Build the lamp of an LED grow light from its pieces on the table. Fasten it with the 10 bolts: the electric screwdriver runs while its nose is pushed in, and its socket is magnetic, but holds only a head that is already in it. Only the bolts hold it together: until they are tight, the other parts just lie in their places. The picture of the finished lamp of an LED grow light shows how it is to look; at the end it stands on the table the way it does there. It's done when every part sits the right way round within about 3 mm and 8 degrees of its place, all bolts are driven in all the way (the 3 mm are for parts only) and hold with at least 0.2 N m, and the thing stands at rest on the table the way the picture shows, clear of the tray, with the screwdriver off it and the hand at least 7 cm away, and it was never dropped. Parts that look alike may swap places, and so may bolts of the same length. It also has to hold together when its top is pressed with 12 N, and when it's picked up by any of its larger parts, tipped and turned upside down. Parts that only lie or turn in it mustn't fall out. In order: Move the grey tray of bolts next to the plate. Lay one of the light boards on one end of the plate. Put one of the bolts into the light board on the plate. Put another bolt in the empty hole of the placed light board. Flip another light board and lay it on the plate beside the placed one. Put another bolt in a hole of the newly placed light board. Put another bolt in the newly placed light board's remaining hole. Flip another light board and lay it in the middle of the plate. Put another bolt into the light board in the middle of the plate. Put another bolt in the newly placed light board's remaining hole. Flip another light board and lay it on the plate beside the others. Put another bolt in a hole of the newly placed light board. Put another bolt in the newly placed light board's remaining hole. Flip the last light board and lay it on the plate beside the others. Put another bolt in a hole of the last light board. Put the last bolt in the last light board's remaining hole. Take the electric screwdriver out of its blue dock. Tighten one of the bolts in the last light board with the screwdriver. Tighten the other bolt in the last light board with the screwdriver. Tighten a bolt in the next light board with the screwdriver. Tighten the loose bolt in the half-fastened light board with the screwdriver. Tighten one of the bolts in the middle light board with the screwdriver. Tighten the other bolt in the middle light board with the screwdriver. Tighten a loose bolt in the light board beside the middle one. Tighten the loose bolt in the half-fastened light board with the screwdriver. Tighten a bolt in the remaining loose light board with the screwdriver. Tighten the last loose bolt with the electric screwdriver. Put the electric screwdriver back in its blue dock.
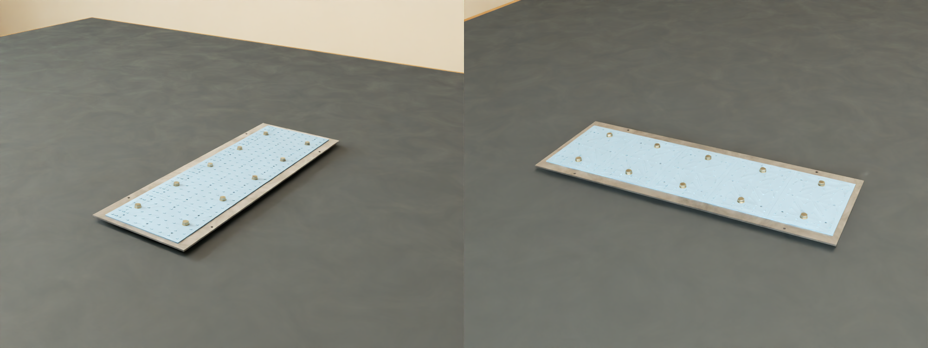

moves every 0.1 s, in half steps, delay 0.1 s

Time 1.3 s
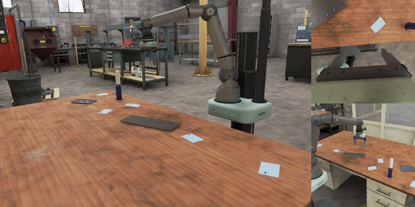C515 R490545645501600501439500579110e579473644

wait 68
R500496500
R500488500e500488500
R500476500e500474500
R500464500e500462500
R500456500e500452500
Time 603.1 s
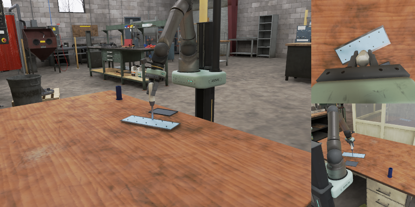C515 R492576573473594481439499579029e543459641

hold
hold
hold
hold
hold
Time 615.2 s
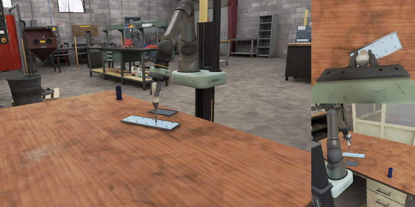C515 R497572552473594481439499579029e545467633

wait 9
R501500498
R501506498
R500510500
R500508500
R500506500
R502506501
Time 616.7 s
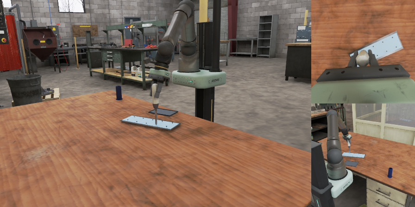C515 R497574552473594481439499579029e545468632

R501508503
R499512502
R499512502
R499512502
R499512502
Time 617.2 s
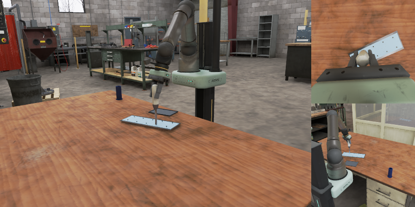C515 R497575552473594480439499579029e545468632

R499514502
hold
R500510500
hold
hold
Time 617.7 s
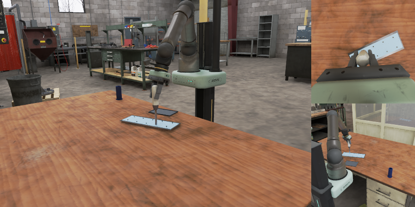C515 R497576552473594480439499579029e545469632

hold
R499510502
hold
hold
hold
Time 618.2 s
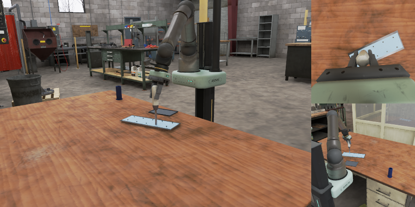C515 R497576552473594480439499579029e545469632

hold
hold
hold
hold
hold
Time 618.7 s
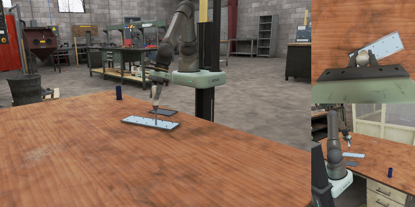C515 R497576552473594480439499579029e545469632

hold
hold
hold
hold
hold
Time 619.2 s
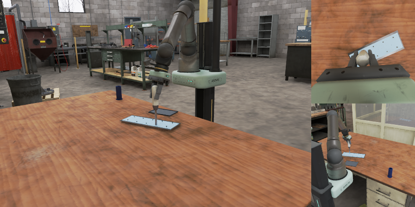C515 R497576552473594480439499579029e545469632

hold
hold
hold
hold
hold
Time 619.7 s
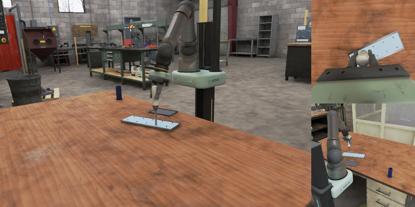C515 R497576552473594480439499579029e545469632

hold
hold
hold
hold
hold
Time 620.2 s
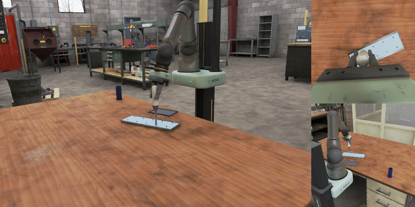C515 R497576552473594480439499579029e545469632

hold
hold
hold
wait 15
R500504500500498500500
R500500500500494500500
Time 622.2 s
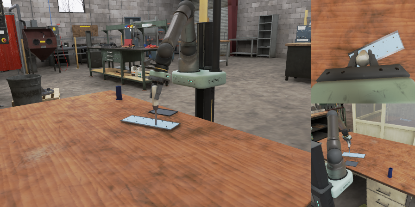C515 R497576552473594480439499579029e545469632

R500498500500492500500
R502496501500494500500
R502492501500496500500
R502488501
R499482502
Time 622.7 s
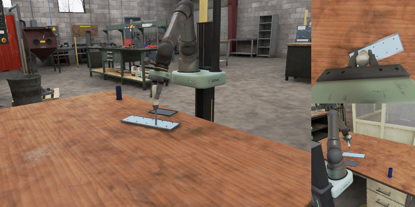C515 R497575552474594479434499576029e544467633

R499484502
R500490500
hold
hold
hold
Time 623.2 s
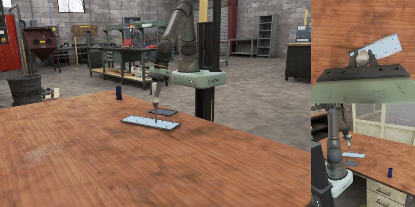C515 R497573552475594479434499576029e544466634

R500498500
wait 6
R504496506500502500500
R510494513500504500500
R518494525500506500500
R523494538500508500500
R526494541
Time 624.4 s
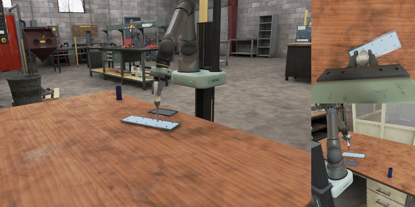C515 R500572558474594480438499578029e548462637

R523498538502502501500
R518502529502502501500
R511502520
R506500511
hold
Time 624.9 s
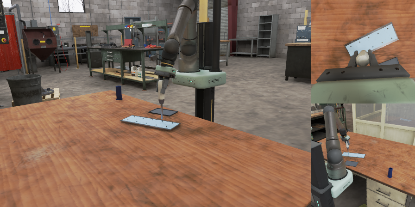C515 R505572565473594481439499579029e551458640

hold
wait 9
R502502501
R504508502
R502510501
R500508500
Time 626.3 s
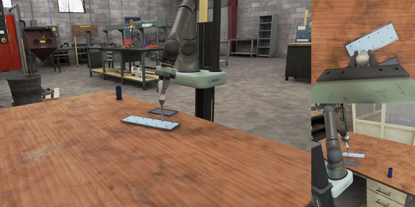C515 R505573565473594481439499579029e552459639

R500508500
R502506501
R502508501
R500506500
R500508500
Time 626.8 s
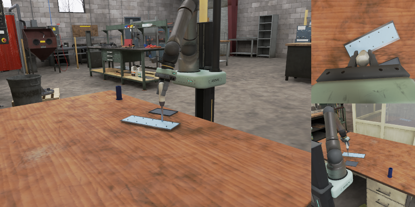C515 R505575565473594481439499579029e552460638

R500510500
R502510501
R500510500
R500510500
R500510500
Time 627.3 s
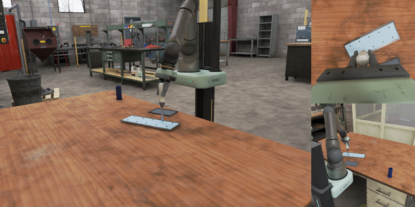C515 R505576565473594481439499579029e551460638

hold
R500510500
hold
hold
hold
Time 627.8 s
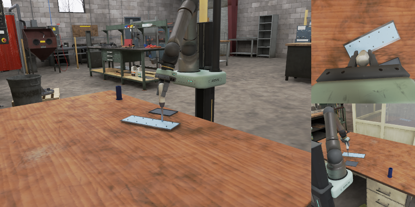C515 R505576565473594481439499579029e551461638

hold
hold
hold
hold
hold
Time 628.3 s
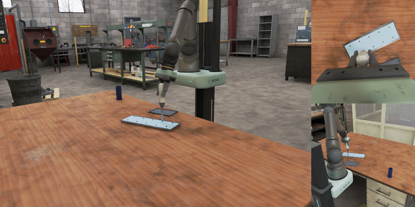C515 R505576565473594481439499579029e551461638

hold
hold
hold
hold
hold
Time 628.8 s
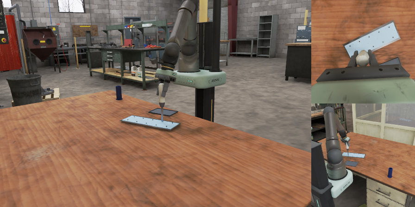C515 R505576565473594481439498579029e551461638

hold
hold
hold
hold
hold
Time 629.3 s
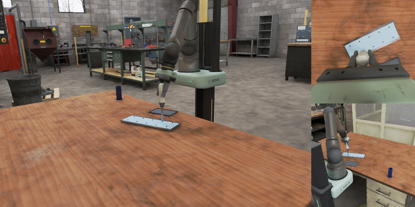C515 R505576565473594481439498579029e551461638

hold
hold
hold
hold
hold
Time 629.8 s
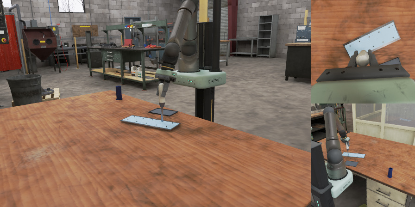C515 R505576565473594481438498579029e551461638

hold
hold
hold
R500506500
R503502499498496499500
R503498499498492499500
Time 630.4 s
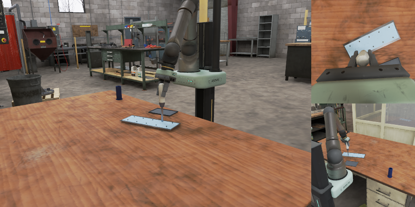C515 R505576565473594480438499578029e551460638

R501498498501492498500
R501496498501494498500
R500492500
R502488501
R500482500
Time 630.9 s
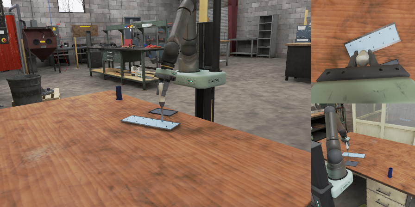C515 R505574565474594479434499576029e550459640

R498484499
hold
hold
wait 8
R505496498
R511494494500502500500
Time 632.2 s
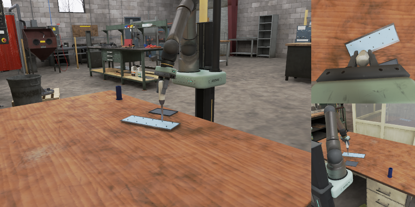C515 R505573564474594479435499576029e550458640

R523494486500506500500
R537494479500508500500
R543494477500506500500
R537498479500504500500
R529502482
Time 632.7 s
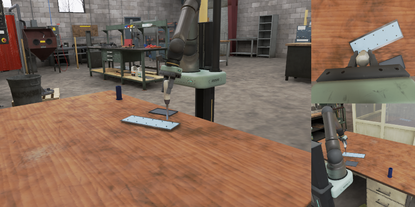C515 R513571560474595481439499579029e557460638

R521502487
R511500494
hold
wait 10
R501500498
R502500496
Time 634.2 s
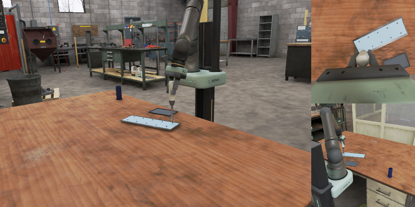C515 R517572557473594481439499579029e558461637

R503500497
hold
R500498500
hold
hold
hold
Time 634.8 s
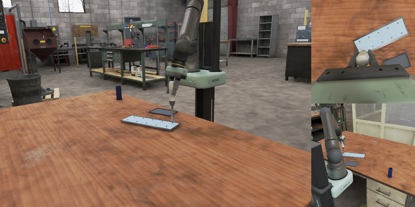C515 R517572557473594481439499579029e558462637

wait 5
R500502500
R500506500
R500508500
R499508502
R499508502
R499506502
